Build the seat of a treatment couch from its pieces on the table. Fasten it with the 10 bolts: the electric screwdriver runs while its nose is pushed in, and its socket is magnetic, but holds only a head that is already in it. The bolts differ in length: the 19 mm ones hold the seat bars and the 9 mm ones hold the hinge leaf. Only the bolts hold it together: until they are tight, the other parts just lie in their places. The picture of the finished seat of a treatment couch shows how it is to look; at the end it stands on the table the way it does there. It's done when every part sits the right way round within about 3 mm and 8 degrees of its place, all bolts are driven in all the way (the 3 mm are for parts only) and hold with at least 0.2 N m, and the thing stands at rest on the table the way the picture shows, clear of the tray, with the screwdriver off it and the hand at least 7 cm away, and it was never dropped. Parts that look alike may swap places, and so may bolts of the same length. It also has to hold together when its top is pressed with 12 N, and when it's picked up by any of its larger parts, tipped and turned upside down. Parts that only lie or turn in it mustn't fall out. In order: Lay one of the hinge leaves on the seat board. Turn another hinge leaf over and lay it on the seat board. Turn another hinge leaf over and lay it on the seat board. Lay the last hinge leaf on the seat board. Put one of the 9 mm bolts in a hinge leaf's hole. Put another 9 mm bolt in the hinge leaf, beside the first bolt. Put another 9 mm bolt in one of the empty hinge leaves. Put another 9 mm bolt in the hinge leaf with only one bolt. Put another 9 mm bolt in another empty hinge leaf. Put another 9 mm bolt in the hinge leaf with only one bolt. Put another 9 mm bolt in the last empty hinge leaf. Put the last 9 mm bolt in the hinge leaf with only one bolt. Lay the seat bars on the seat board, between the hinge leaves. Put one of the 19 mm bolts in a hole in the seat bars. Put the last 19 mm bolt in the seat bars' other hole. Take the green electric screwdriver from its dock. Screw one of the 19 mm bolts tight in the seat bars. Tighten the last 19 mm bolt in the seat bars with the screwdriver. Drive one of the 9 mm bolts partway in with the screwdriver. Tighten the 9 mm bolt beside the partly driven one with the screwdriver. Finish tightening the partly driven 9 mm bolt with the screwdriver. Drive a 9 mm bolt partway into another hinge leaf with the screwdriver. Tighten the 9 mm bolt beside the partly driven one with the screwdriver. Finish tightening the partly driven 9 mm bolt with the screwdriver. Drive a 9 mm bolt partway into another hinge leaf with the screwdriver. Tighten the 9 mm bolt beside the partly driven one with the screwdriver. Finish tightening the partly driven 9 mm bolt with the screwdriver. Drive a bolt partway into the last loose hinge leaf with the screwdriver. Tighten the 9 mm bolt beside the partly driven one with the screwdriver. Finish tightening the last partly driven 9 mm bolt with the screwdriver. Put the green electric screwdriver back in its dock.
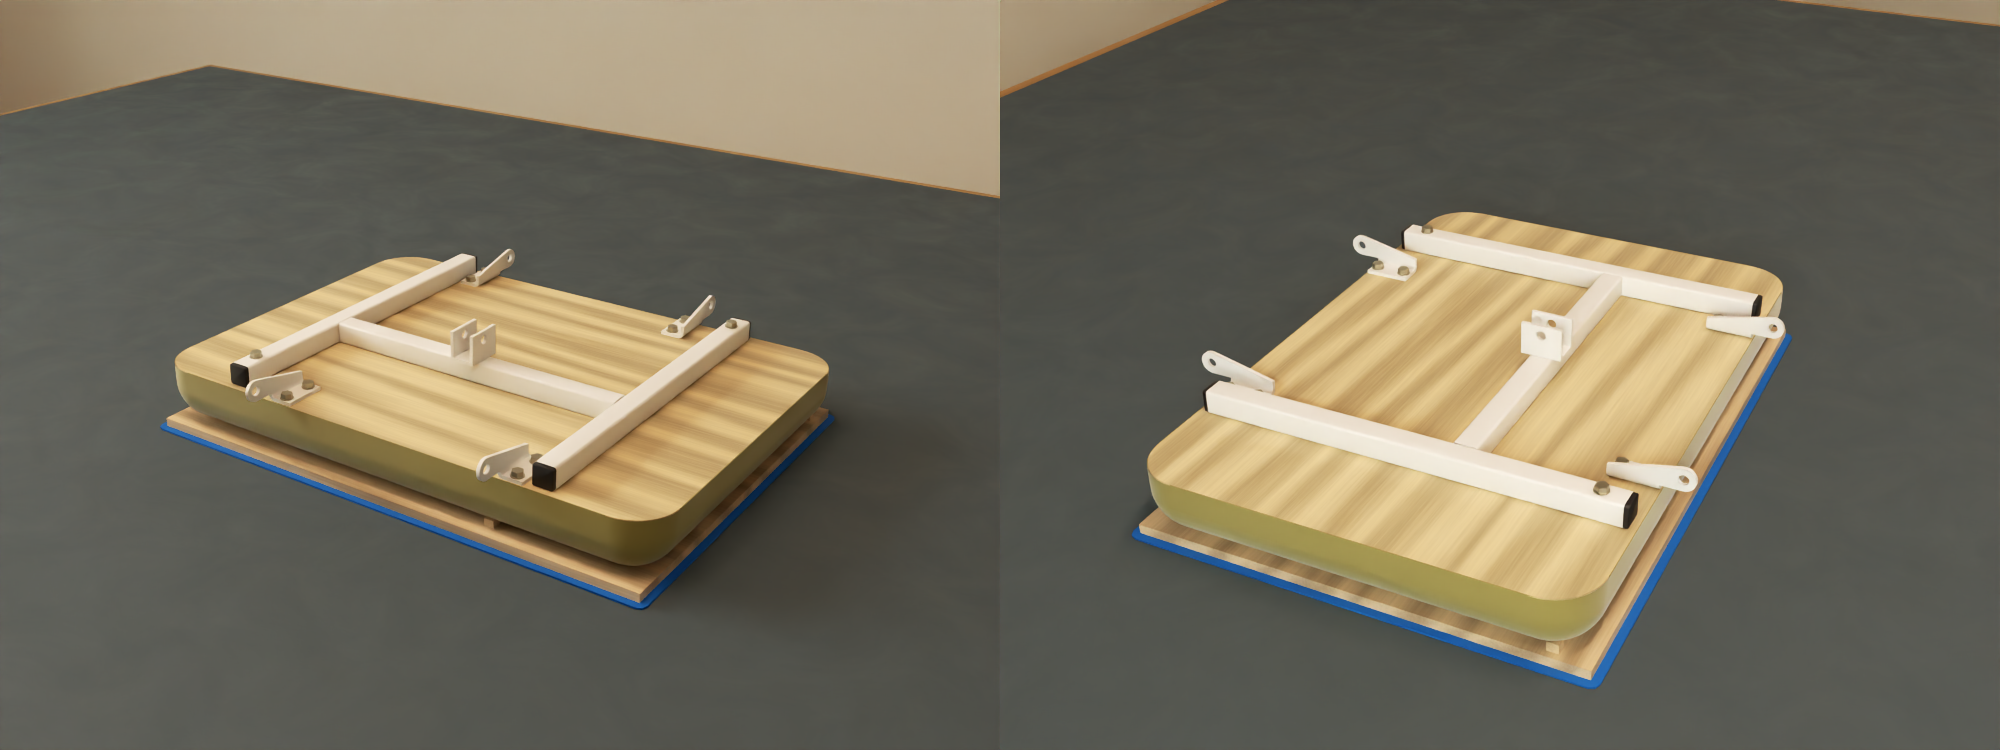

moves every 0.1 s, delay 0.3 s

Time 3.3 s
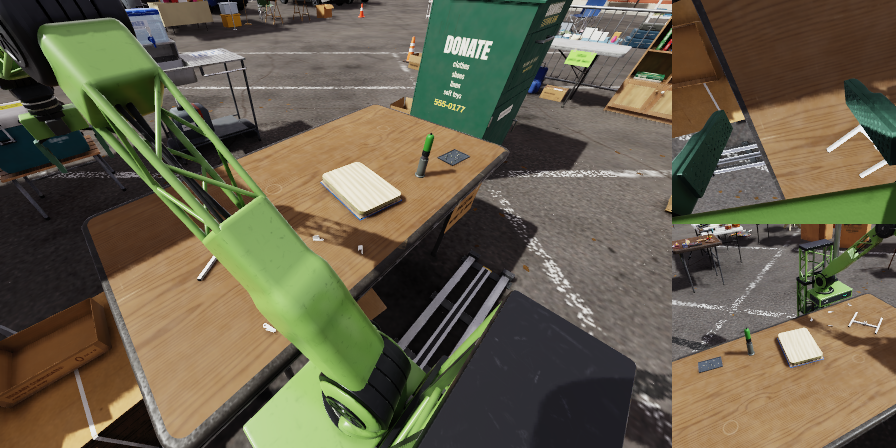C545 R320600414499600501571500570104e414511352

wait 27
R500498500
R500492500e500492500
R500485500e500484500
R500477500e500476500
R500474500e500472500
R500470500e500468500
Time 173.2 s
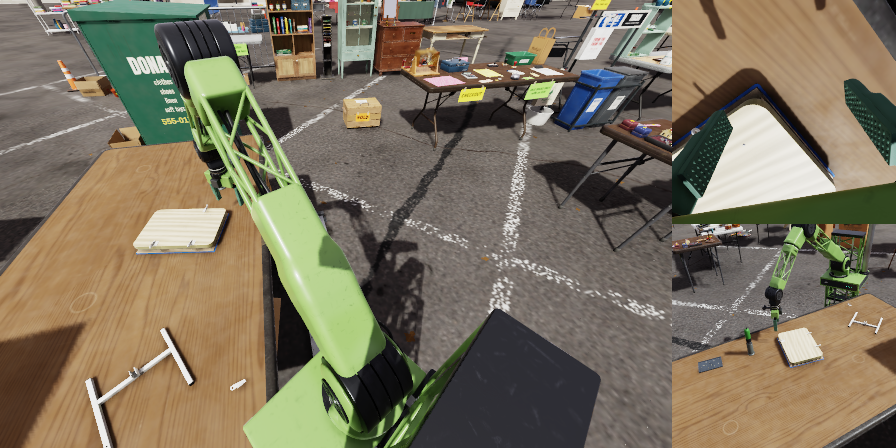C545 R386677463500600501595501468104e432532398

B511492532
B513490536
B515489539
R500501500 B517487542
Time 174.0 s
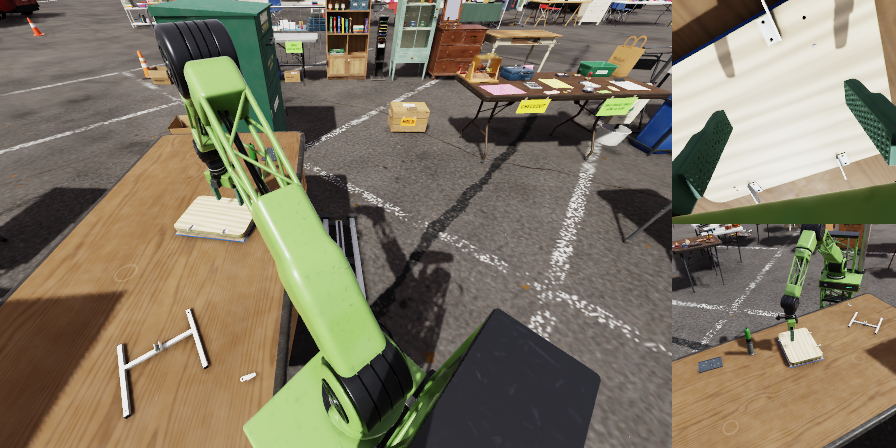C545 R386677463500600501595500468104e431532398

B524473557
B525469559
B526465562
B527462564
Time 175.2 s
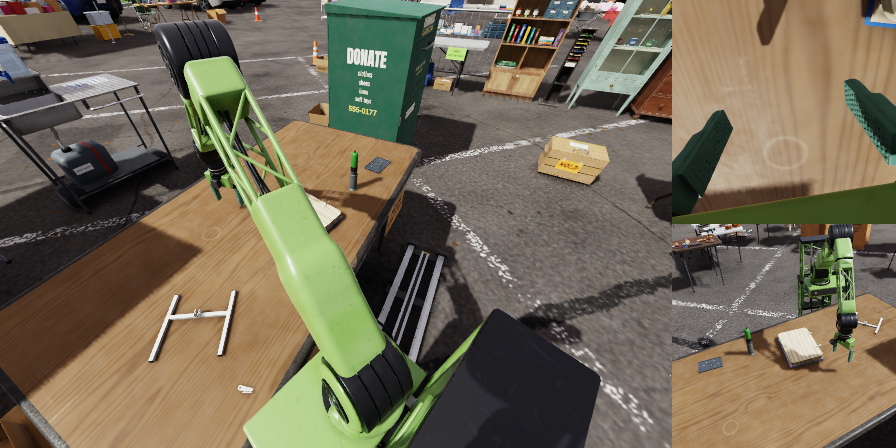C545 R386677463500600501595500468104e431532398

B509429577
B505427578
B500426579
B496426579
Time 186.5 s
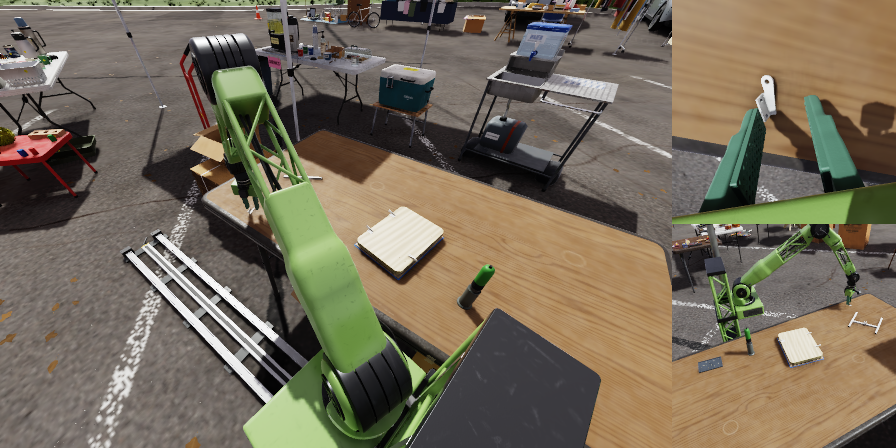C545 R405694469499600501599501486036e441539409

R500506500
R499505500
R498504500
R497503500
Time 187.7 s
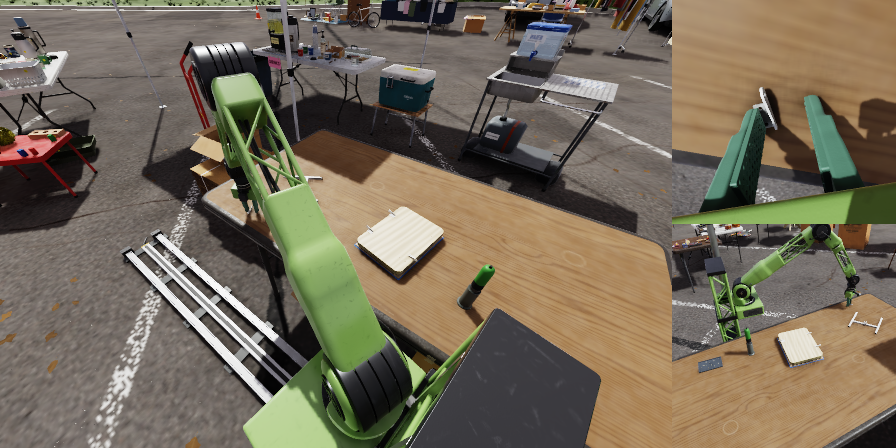C545 R404699469499600501599501486036e439543411

R500494500
R500491501
R499490503
R499491507
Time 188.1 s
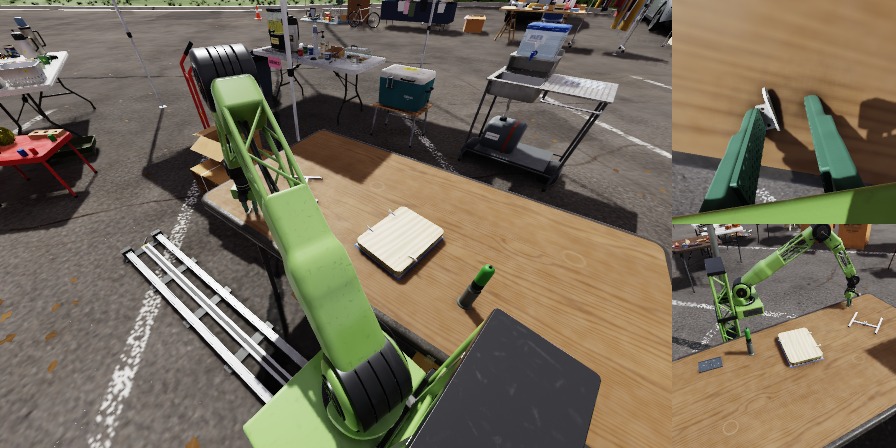C545 R403700469499600501599501486036e438543411

R498492512
R497493513
R497495511
R499498506
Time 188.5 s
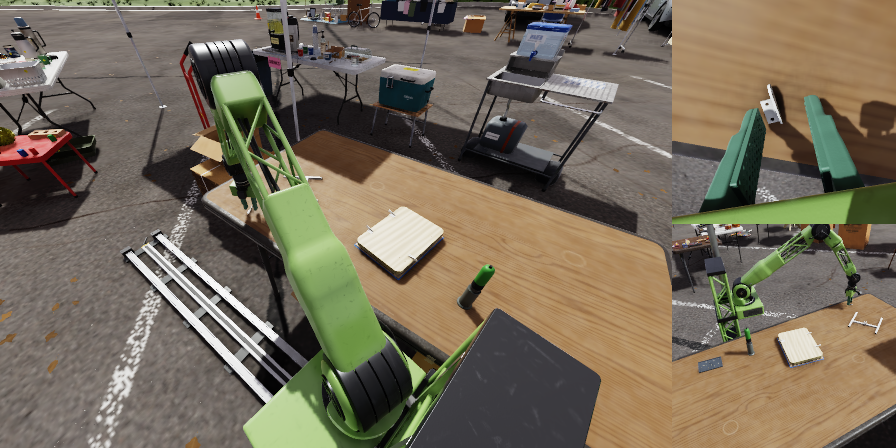C545 R403696471499600501599501486036e439542411

R500499503
hold
hold
hold
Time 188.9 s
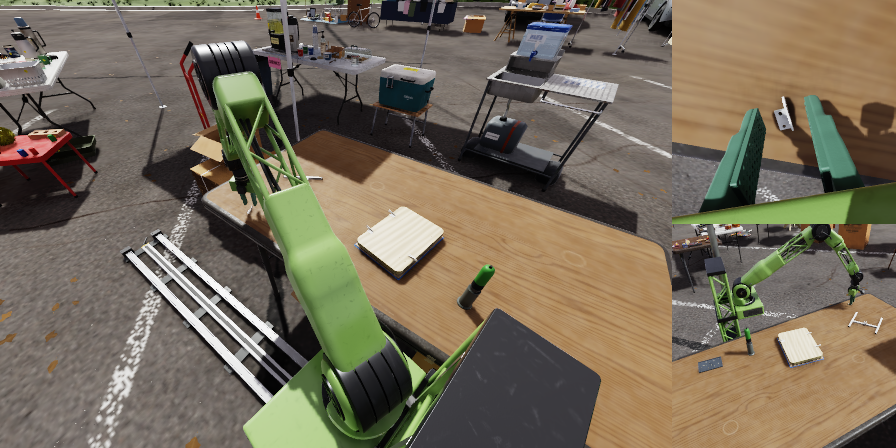C545 R402694475499600501599501486036e440542411

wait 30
R500502500
R500504500500500500478
R500508500
R500510500
R500512500
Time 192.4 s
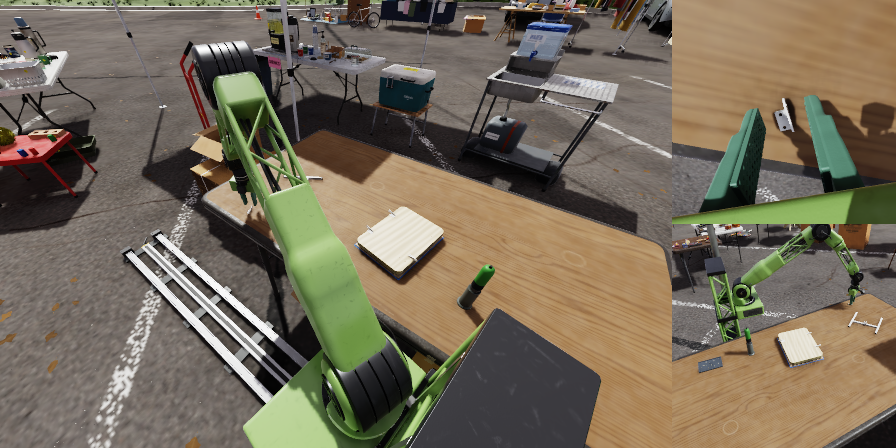C545 R402694475499600501599501486036e440543412

R501511500
R501509500
R500507500
hold
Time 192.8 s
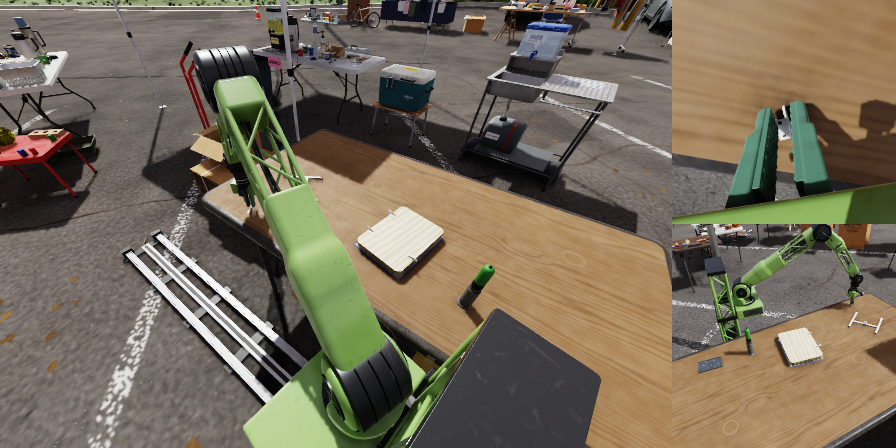C545 R402699475499600501599501486014e439546413

R500502501
hold
R500501500500500500486
hold
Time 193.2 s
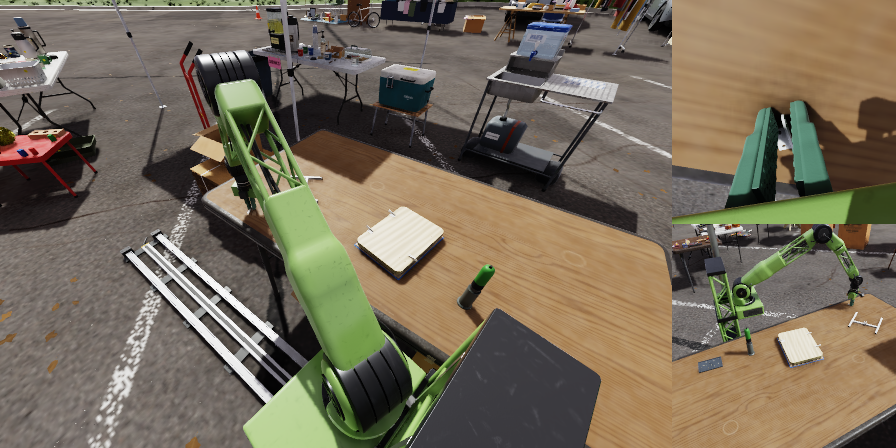C545 R402701475499600501599501486014e438547414

hold
hold
hold
hold
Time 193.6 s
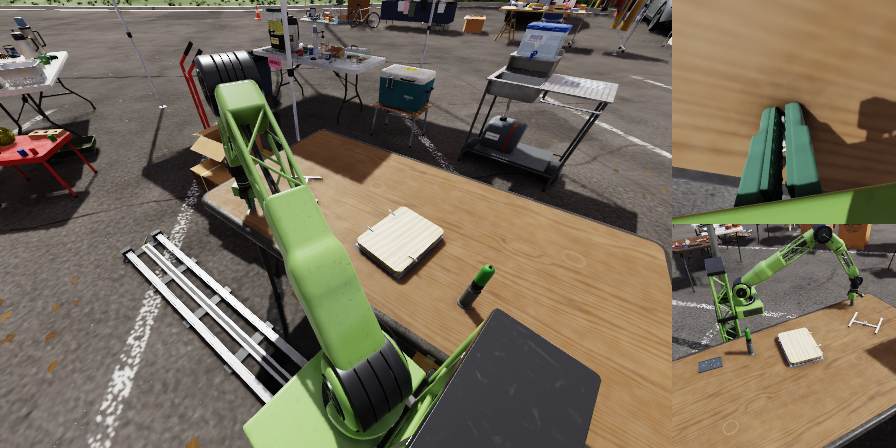C545 R402701475499600501599501486001e438547414

hold
hold
hold
hold
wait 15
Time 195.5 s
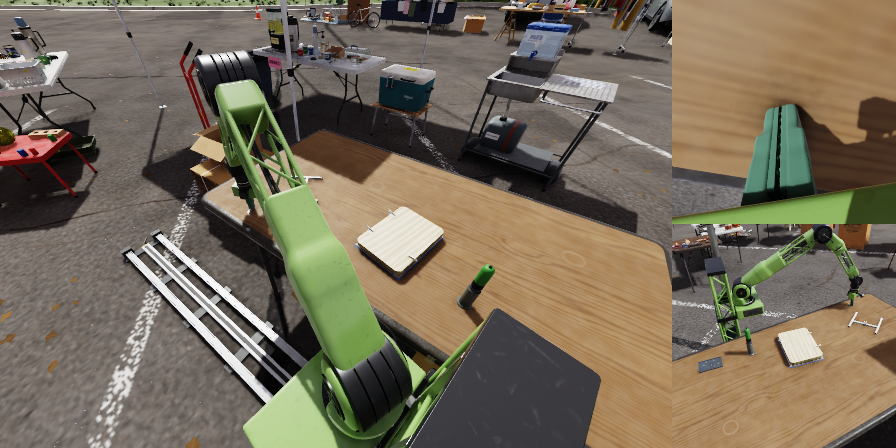C545 R402701475499600501599501486000e438547414

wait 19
R500498500
R500496500
R500493500
R499488499
R498483496
R496478491
R493475485
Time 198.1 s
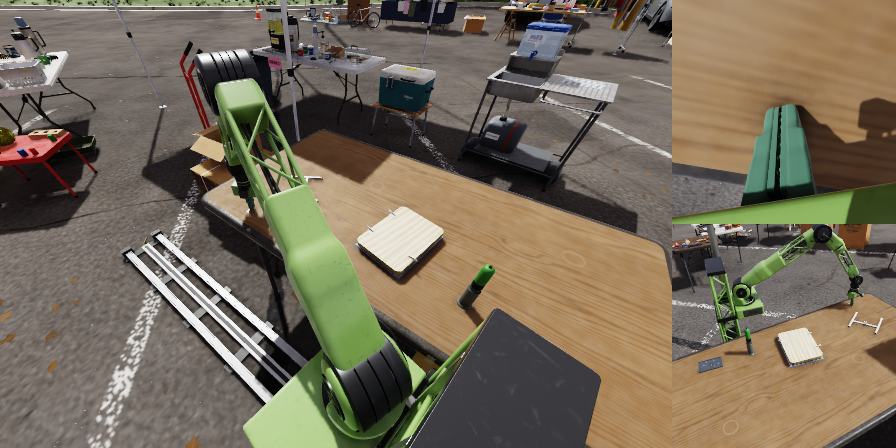C545 R402699475499600501599501486000e439545413

R490473477
R487473470
R485473466
R484473464
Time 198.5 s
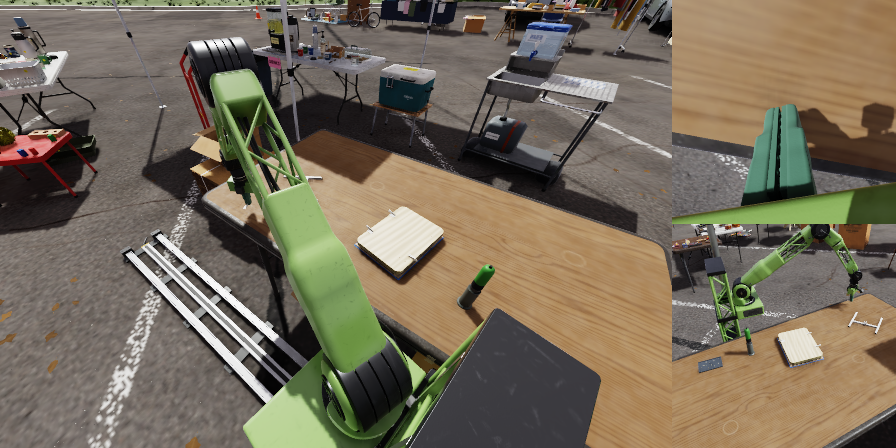C545 R400689470499600501599501486000e439536406

R483472463
R483472463
R484473465
R486476468
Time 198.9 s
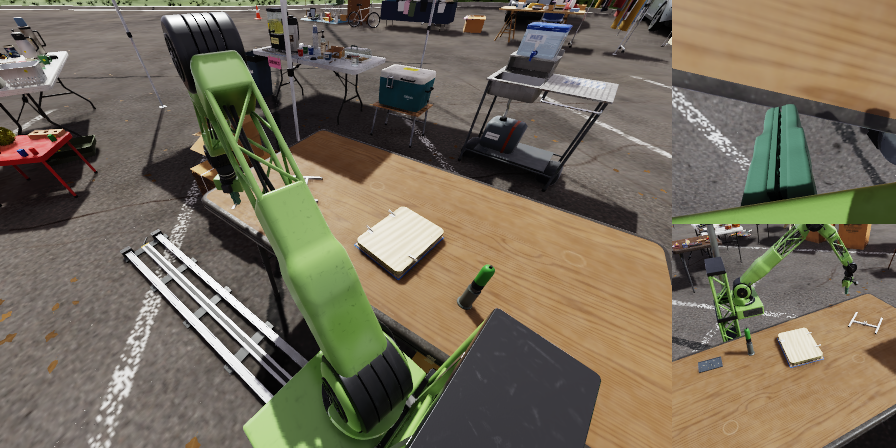C545 R393678456499600501599501486000e436525393

R489482474
R491487482
R495493490
R498496495
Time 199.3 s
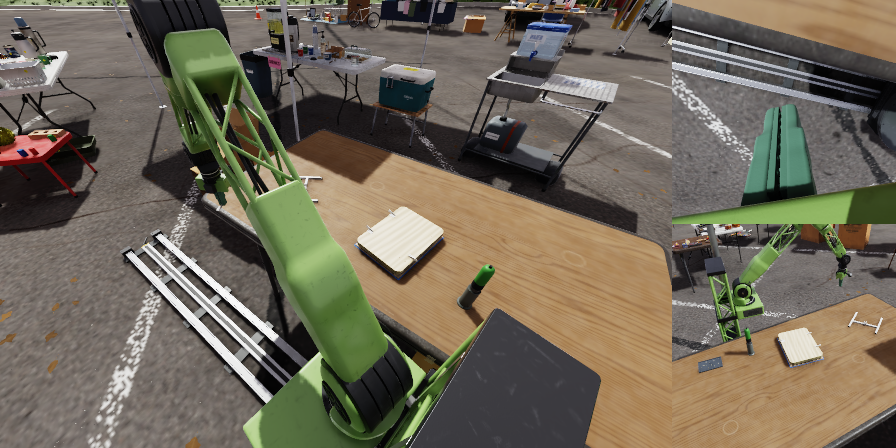C545 R387667441499600501599501486000e435516382

hold
hold
hold
hold
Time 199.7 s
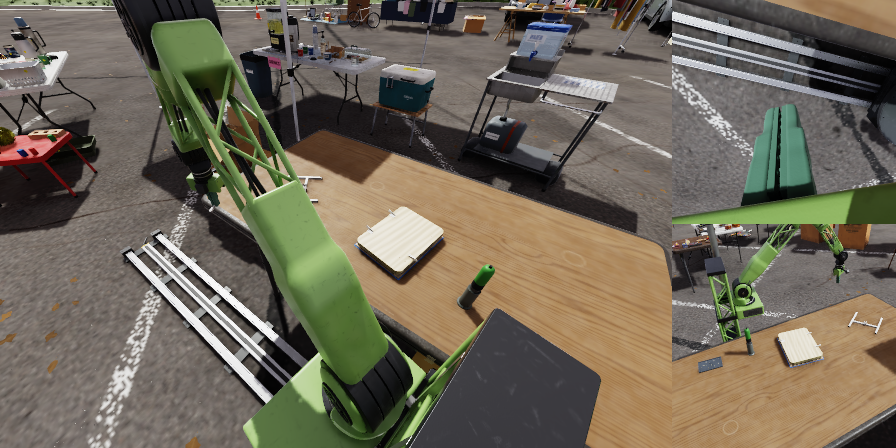C545 R385664437499600501599501486000e434514379

hold
R500500500500501500500
B500500498
B501501495
B503501490
B505500484
B506501478
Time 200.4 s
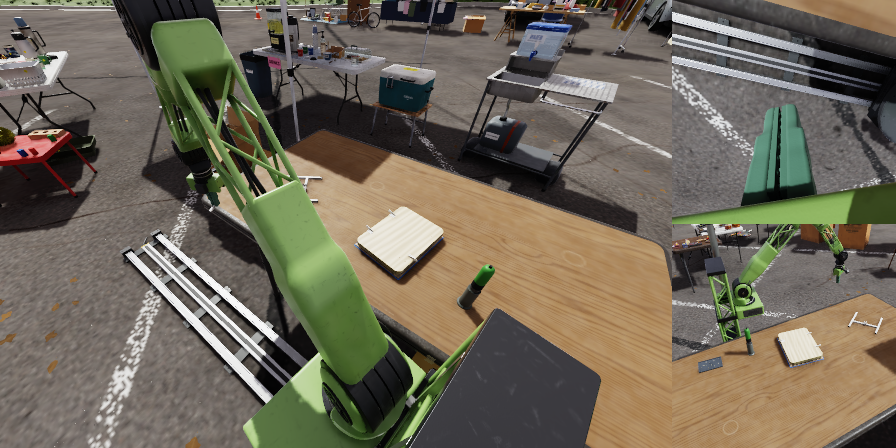C545 R385664437499600501599501485000e435514379

B507502474
B509502470
B511502465
B513503459
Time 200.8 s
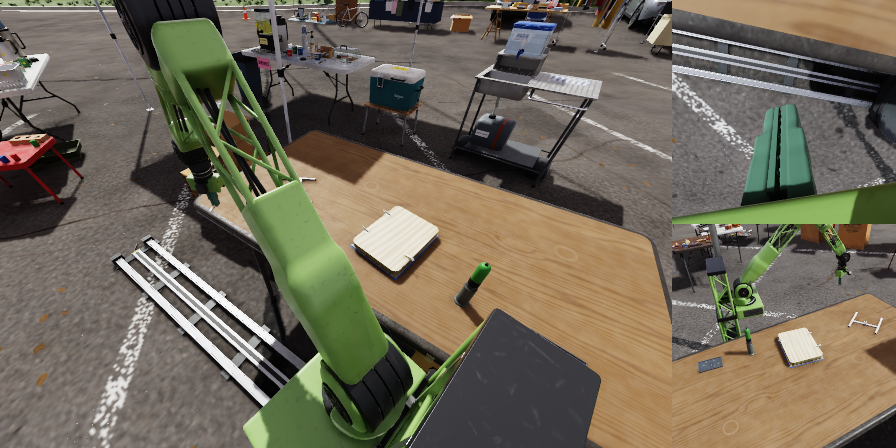C545 R385664437499600501599501485000e435514381

B514505455
B516506451
B519506447
B521508442
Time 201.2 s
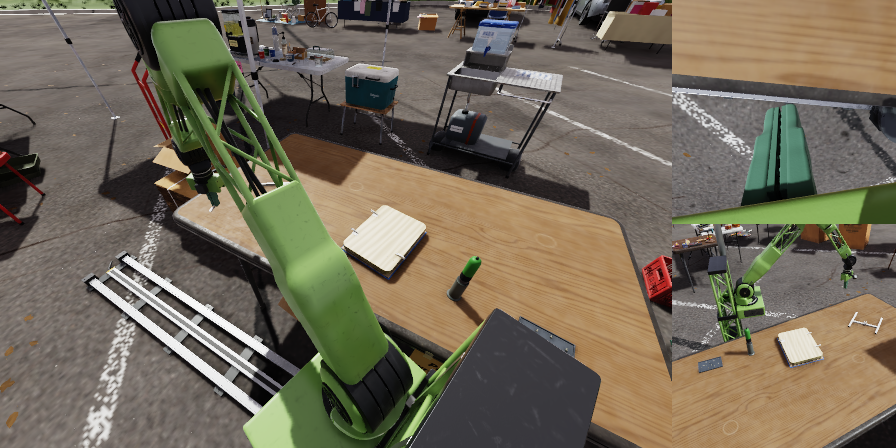C545 R385664437499600501599501485000e436514381

B523511438
B525513435
B527515432
B529518429
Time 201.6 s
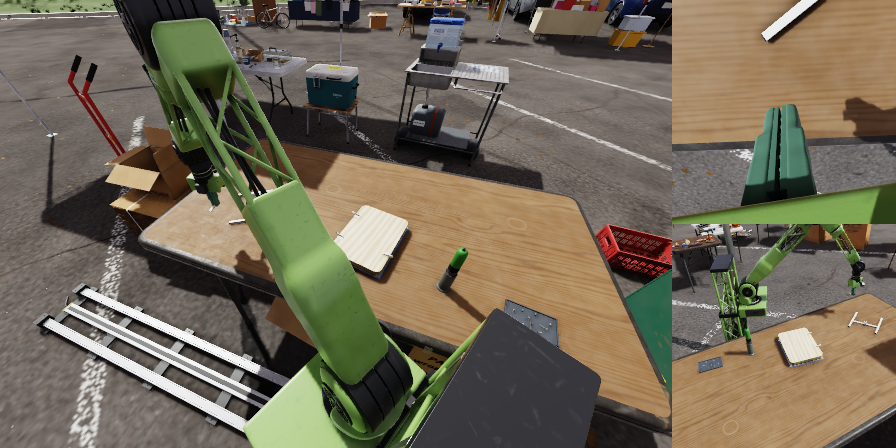C545 R385664437499600501599501485000e436514382

B530521426
B531524423
B531528421
B531532419
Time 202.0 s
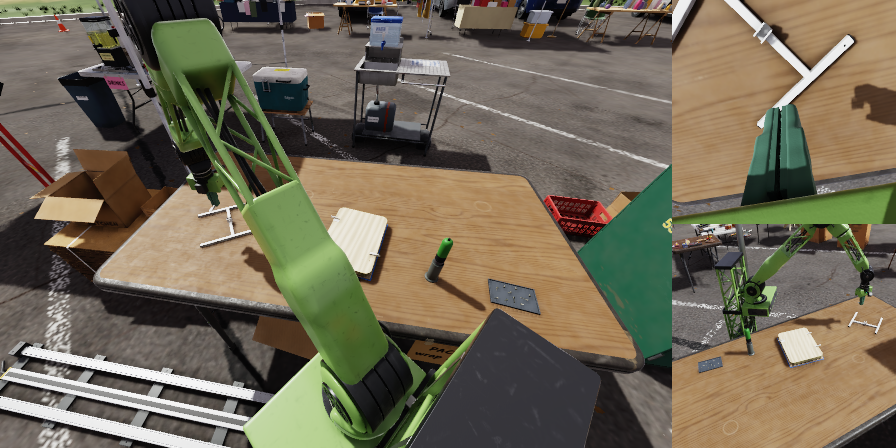C545 R385664437499600501599501485000e436514382

B531535417
B530538415
B528541414
B526544413
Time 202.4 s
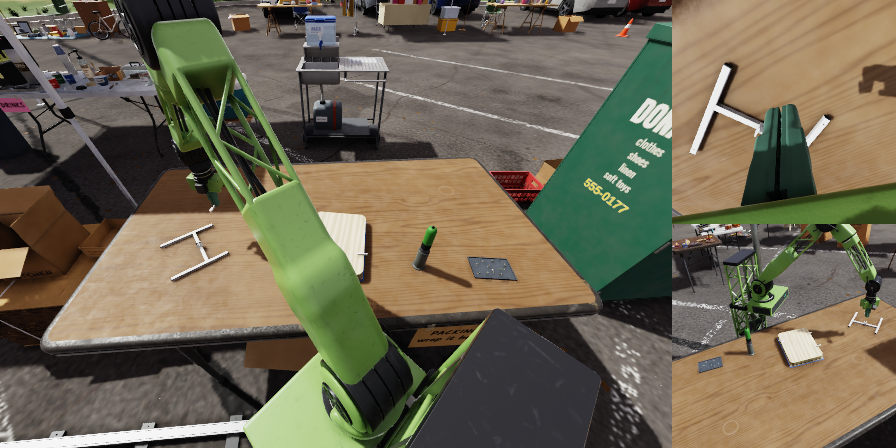C545 R385664437499600501599501485000e435514382

B524546412
B521548412
B518550412
B514550413
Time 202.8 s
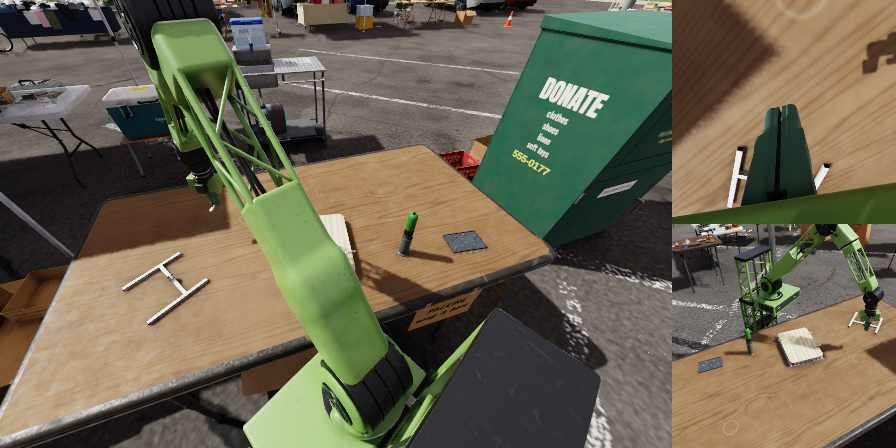C545 R385664437499600501599501485000e435514379

B510550413
B507550414
B504549415
B501547416
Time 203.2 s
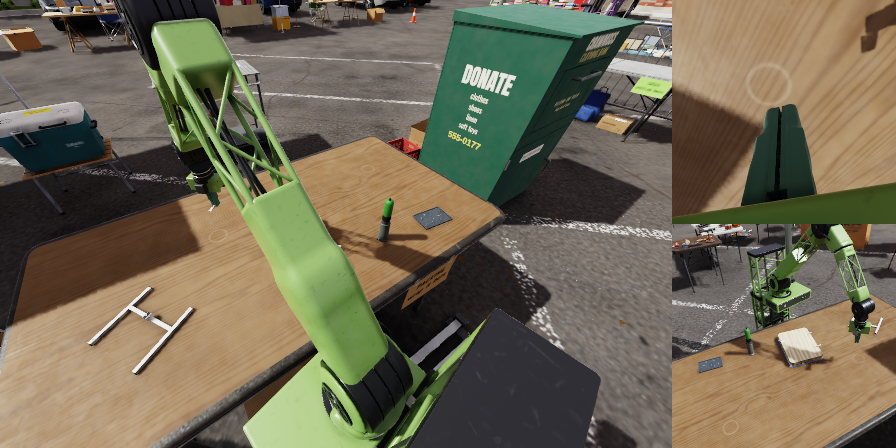C545 R385664437499600501599501485000e436514381

B498545418
B495542420
B493539423
B492536425
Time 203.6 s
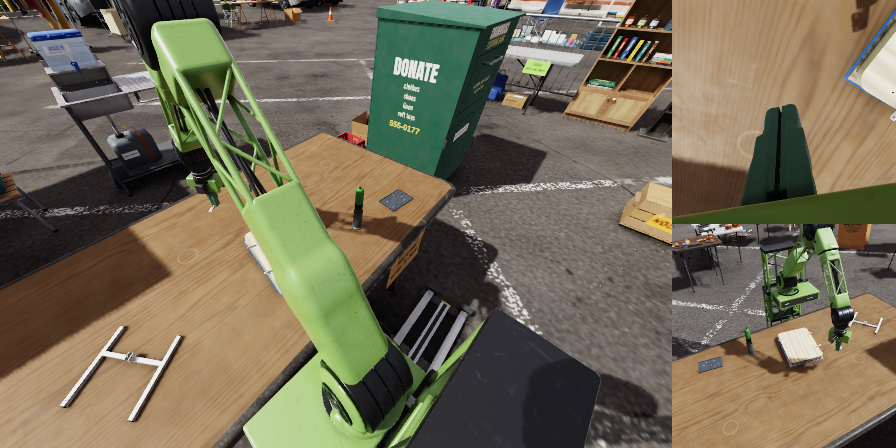C545 R385664437499600501599501485000e436514380

B490533428
B489530431
B489527434
B489524438
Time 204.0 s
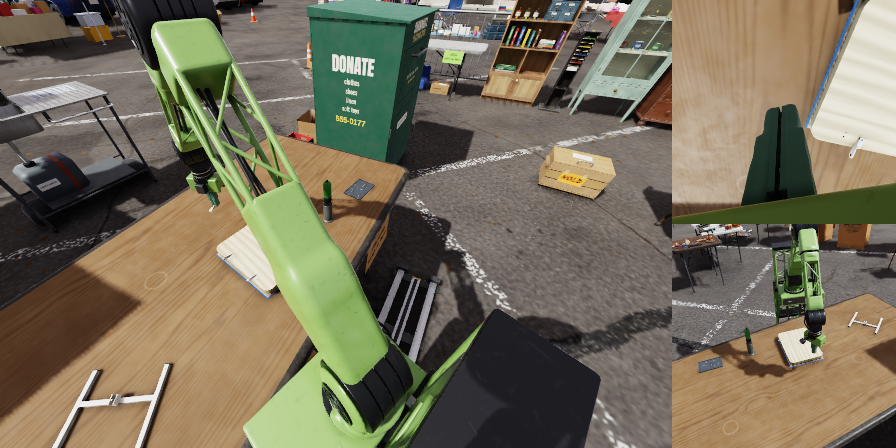C545 R385664437499600501599501485000e435514379

B489520442
B489517446
B490515450
B491513454
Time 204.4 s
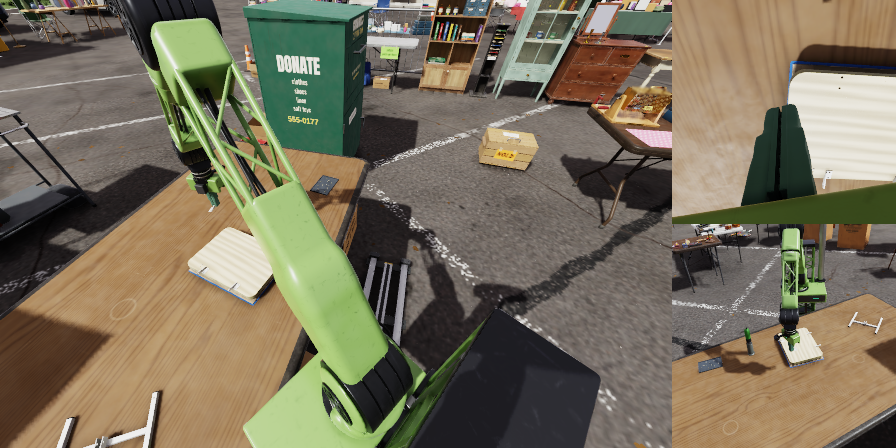C545 R385664437499600501599501485000e434514379

B491511458
B492509463
B494507468
B495506473
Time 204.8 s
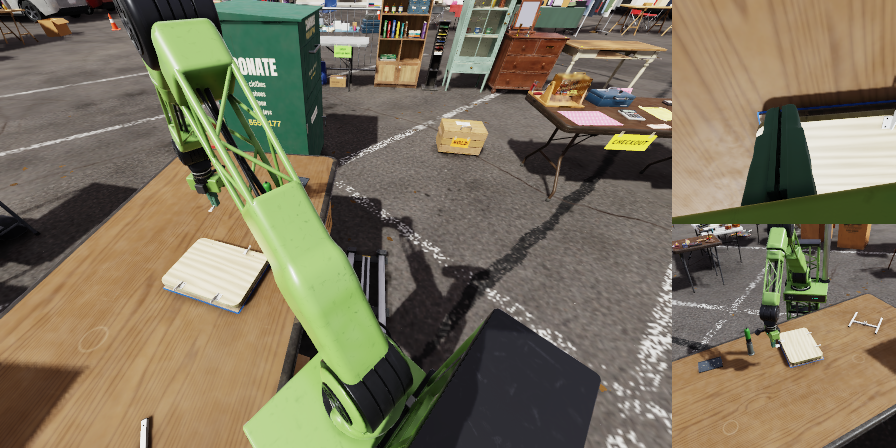C545 R385664437499600501599501485000e436514380

B495504478
B496503483
B498503488
B499502493
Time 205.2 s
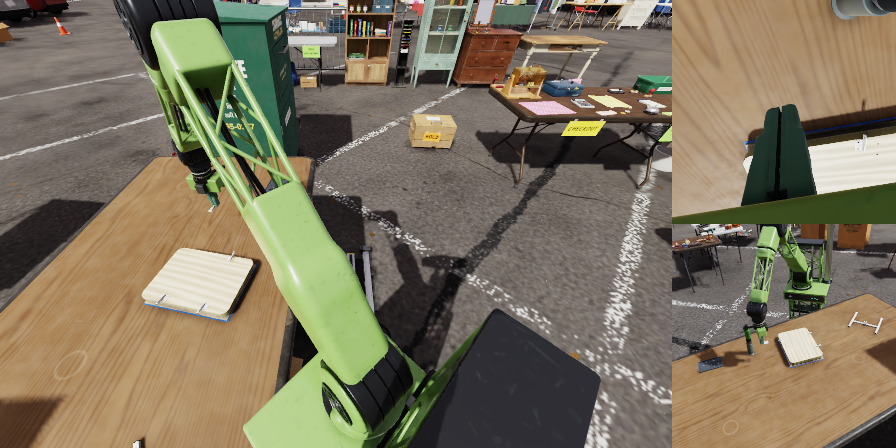C545 R385664437499600501599501485000e436514380

hold
hold
hold
hold
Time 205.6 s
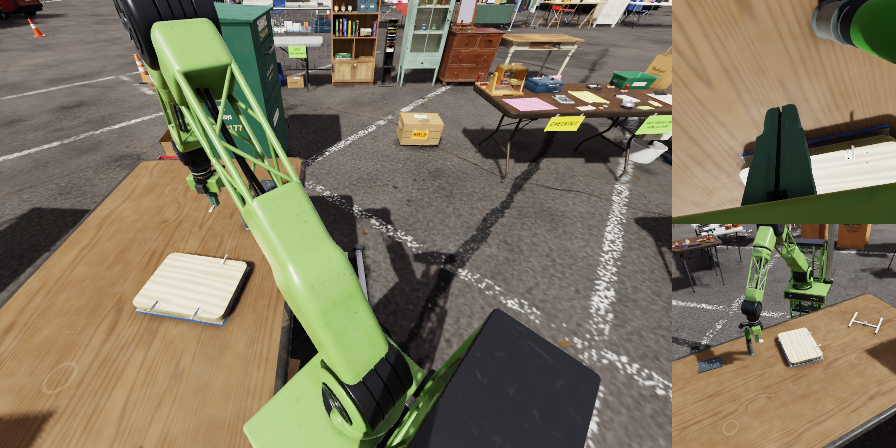C545 R385664437499600501599501485000e435514379

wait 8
R500500499
R499500498
R497502494
R495504488
R491508480
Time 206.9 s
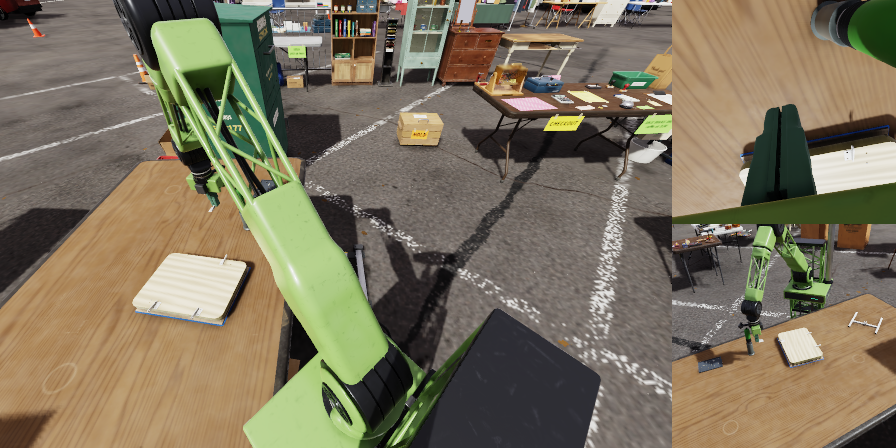C545 R385664437499600501599501485000e434514379

R487511473
R485516467
R484520465
R484523464
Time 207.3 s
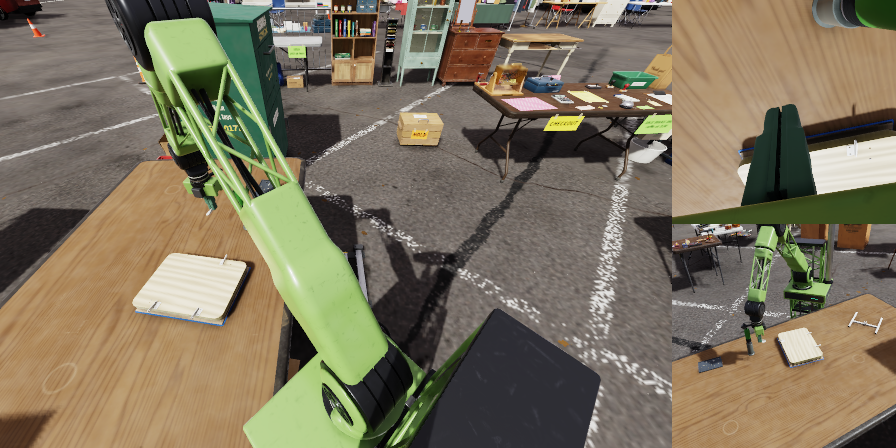C545 R382666431499600501599501485000e430514376

R483524464
R484523465
R485522468
R489518473
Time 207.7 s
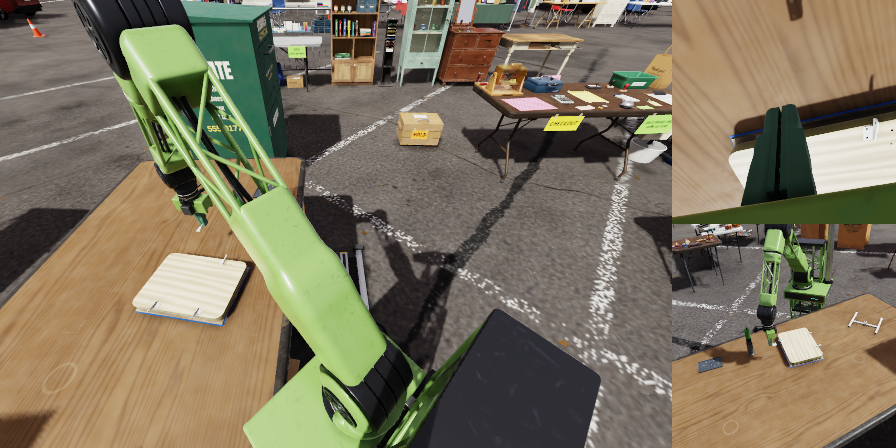C545 R375675415500600501599501485000e421517371

R491513480
R494508487
R497505493
hold
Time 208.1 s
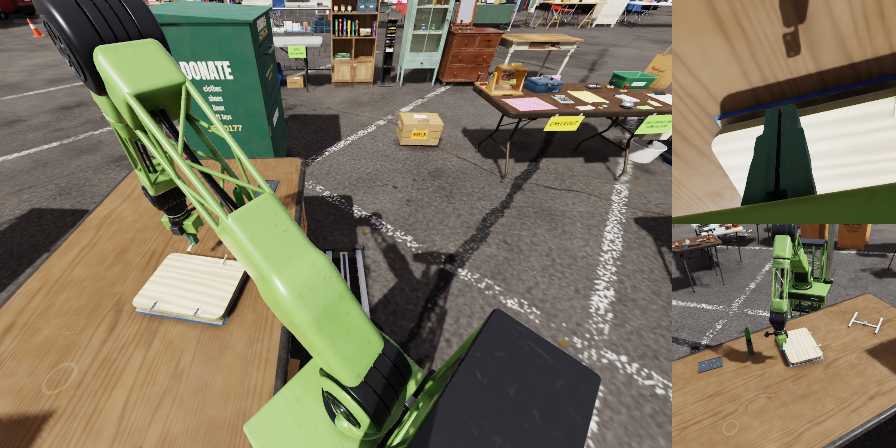C545 R370684403499600501599501485000e414521367

hold
R500500500
hold
hold
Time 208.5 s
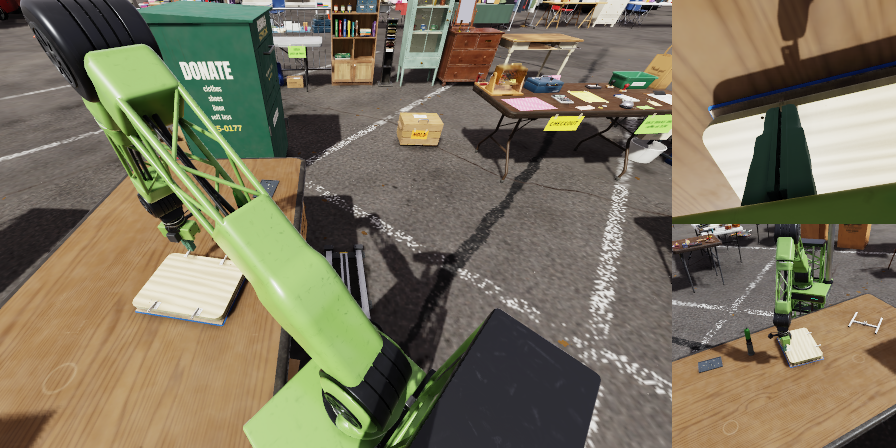C545 R368686400499600501599501485000e412521366

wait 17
R499501500
R497503501
R494506502
R492509503500500499500
R492510503
R493509503
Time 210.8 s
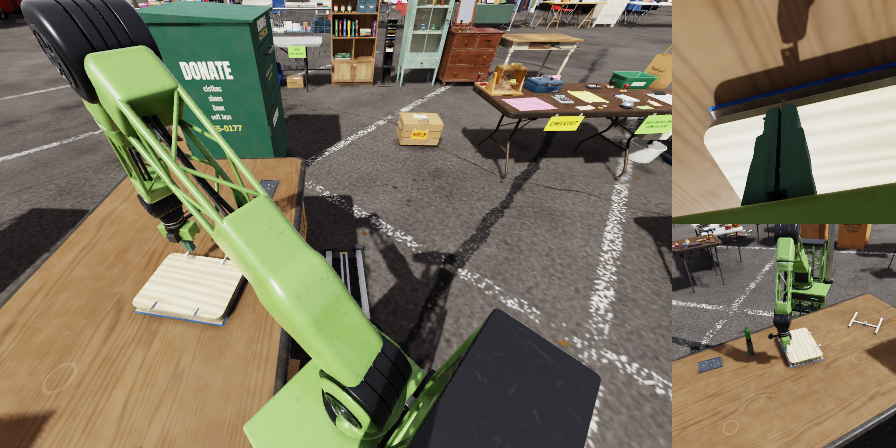C545 R367686400499600501599501485000e412522366

R496507501
R498505500
R500502500
hold
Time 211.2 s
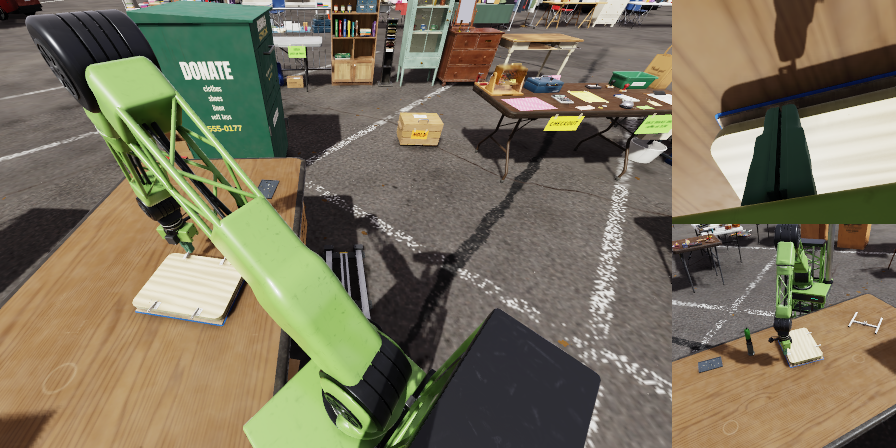C545 R364691401500600501599500485000e408527368

R500500500
hold
hold
hold
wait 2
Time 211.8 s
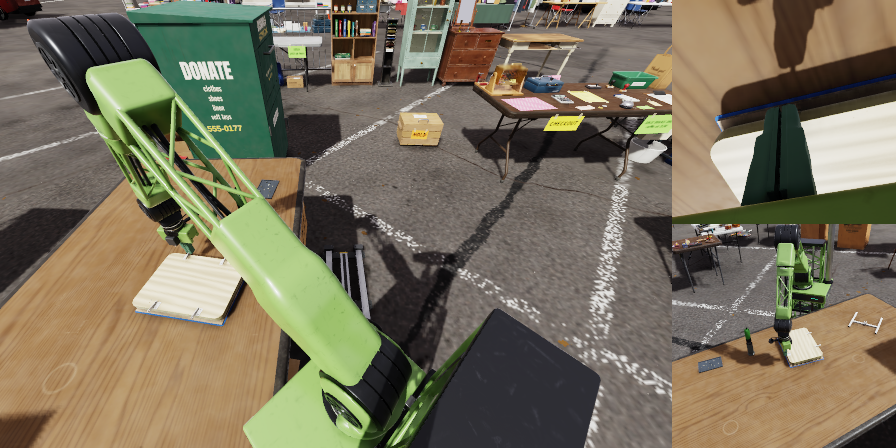C545 R364691401500600501599500485000e408527368

R500501500
hold
R500501500
R501501500
hold
R500501500
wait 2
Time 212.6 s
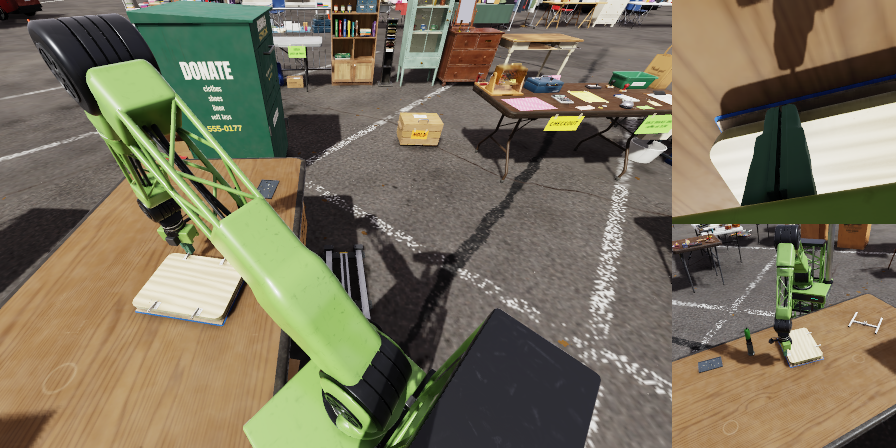C545 R364692402500600501599500485000e408527368

hold
hold
R500501500500500500514
R500501500500500500503
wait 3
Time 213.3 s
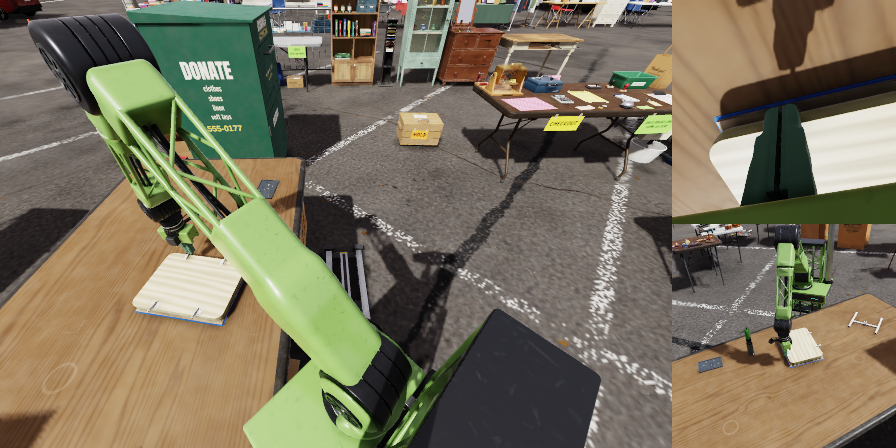C545 R364692401500600501599500485010e408527368

hold
hold
hold
hold
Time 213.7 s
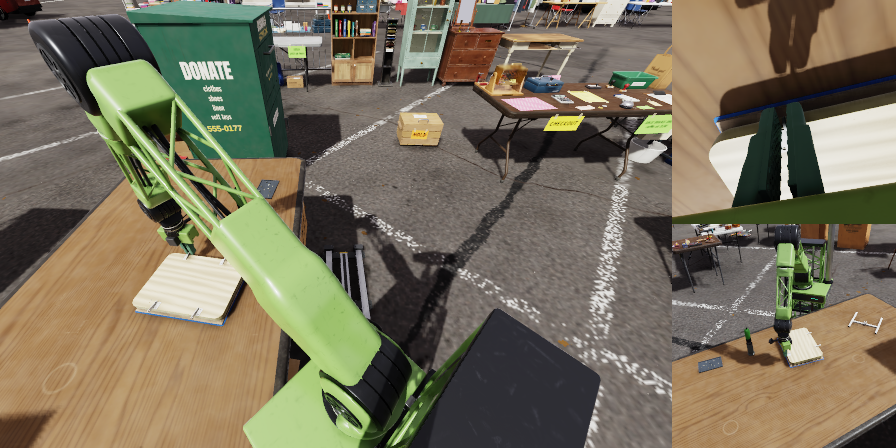C545 R364692401500600501599500485008e408527368

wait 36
R500498500
R500495500
R501489501
R502483503500499500500
R503477508500497500540
R506472513499494499540
R509466520499491499540
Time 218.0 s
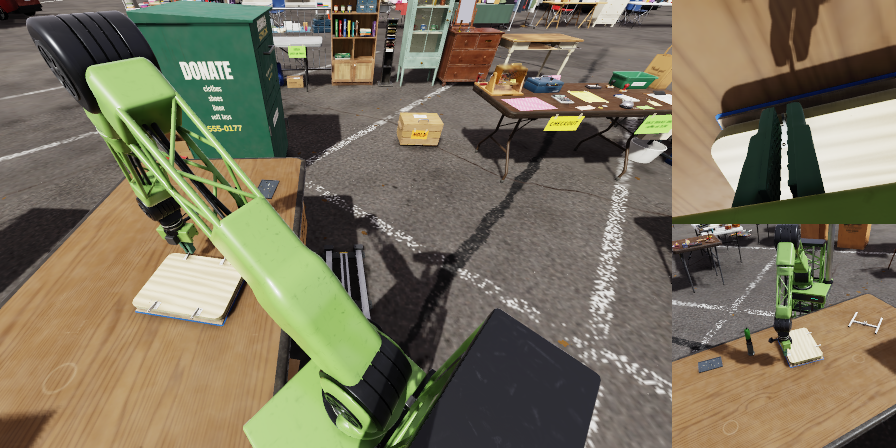C545 R365689402500600501599500485008e410524367

R511462526498489499540
R512461528498488498540
R513461529498488498540
R513460529498488499534
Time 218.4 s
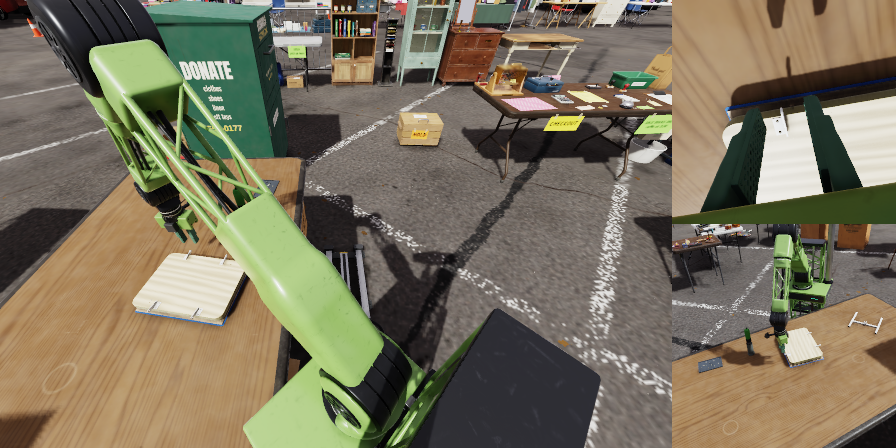C545 R368676409501600500600499496049e419517367

R513460530498488499500
R512462530498487498500
R512463530499487498500
R514469533498486498500
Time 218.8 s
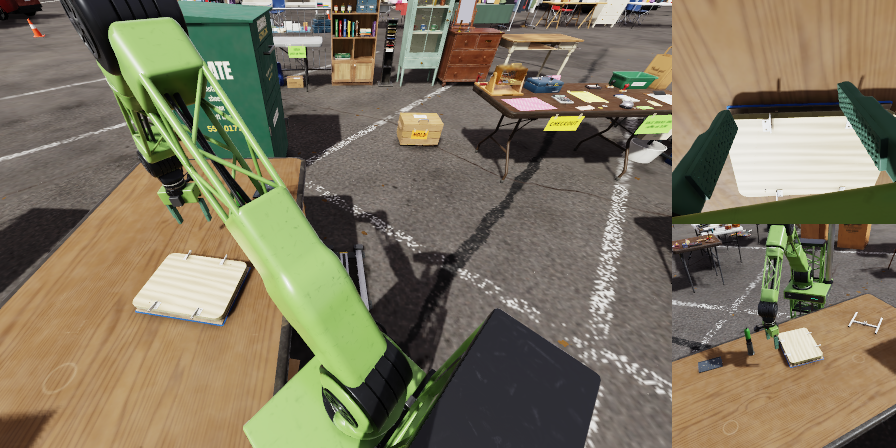C545 R373658421503600497599497514104e429511369

R517476536498484498500
R518488541498483498500
R520497543497482498500
R520507545497481498500
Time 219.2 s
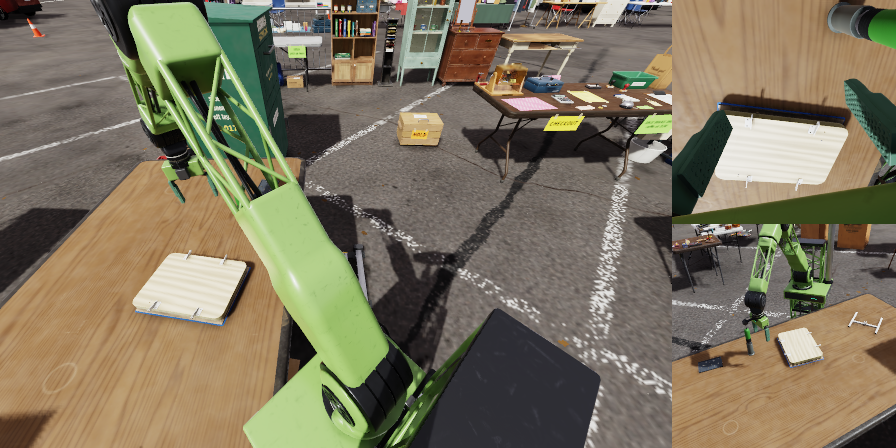C545 R379643435507600495594495534104e436509373

R520514544498481498500
R520519543498482498500
R519523542497482498500
R518525543498482498500
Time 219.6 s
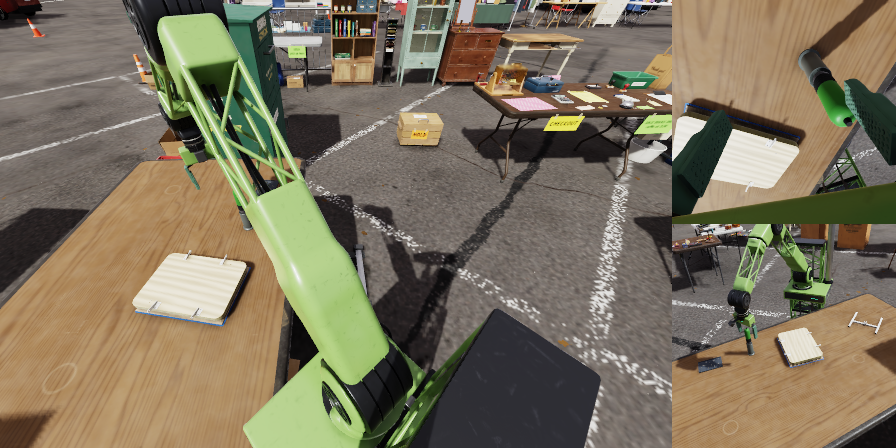C545 R387643454511599493581495559104e438516385

R518525543498483498500
R518525542498483498500
R518525542498482498500
R518524541498482498500
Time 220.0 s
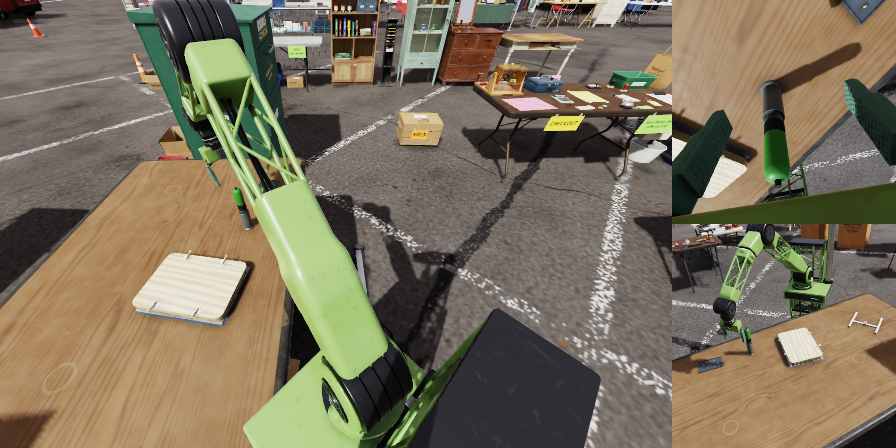C545 R395653472516598493562496578104e439528399

R518524542498482498500
R518524542498483498500
R517522541499484498500
R515520536499486499500
